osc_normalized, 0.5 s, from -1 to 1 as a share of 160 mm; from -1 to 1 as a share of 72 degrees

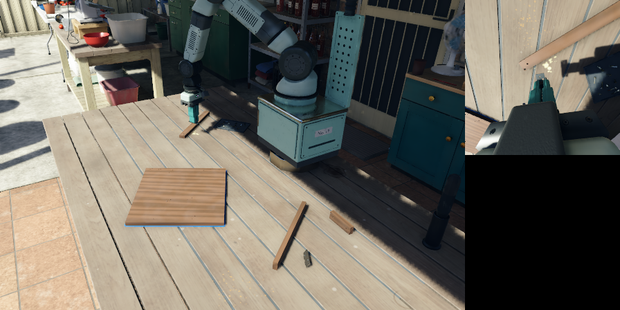R 252 -374 82, 0 0 -100, -93 -37 0, 7. Camera 830 963 729, -43 -75 -49, -87 50 0

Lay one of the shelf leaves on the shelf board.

[0.565, 0.452, 0.015, -0.002, -0.007, 0.227, 1.00]
